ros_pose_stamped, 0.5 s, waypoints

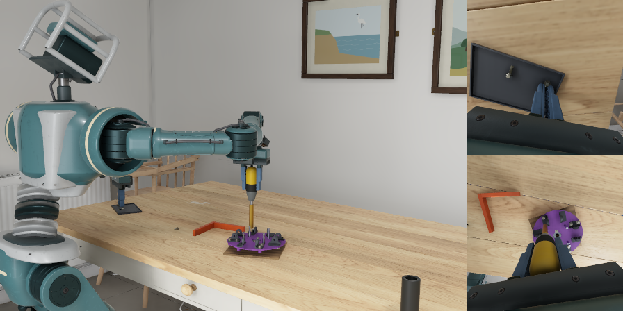R 528 -258 189, 1 1 -100, 41 -91 0, 36. L 536 462 15, -1 0 -100, 32 95 0, 4. Base. Camera -783 -1405 543, 72 68 -14, 68 -73 0
right_pose: {position: {x: 0.5283, y: -0.2577, z: 0.1894}, orientation: {x: -0.978, y: -0.208, z: -0.003, w: 0.002}}
right_gripper: {position: 0.0358}
left_pose: {position: {x: 0.5361, y: 0.4620, z: 0.0151}, orientation: {x: -0.163, y: -0.987, z: 0.001, w: 0.004}}
left_gripper: {position: 0.0039}
base: {forward: 0.0000, left: 0.0000, turn_left: 0.000}

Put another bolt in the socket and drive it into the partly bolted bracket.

right_pose: {position: {x: 0.5279, y: -0.2579, z: 0.1830}, orientation: {x: -0.978, y: -0.208, z: -0.003, w: 0.002}}
right_gripper: {position: 0.0000}
left_pose: {position: {x: 0.5358, y: 0.4620, z: 0.0142}, orientation: {x: -0.163, y: -0.987, z: 0.002, w: 0.004}}
left_gripper: {position: 0.0000}
base: {forward: 0.0000, left: -0.0001, turn_left: 0.000}
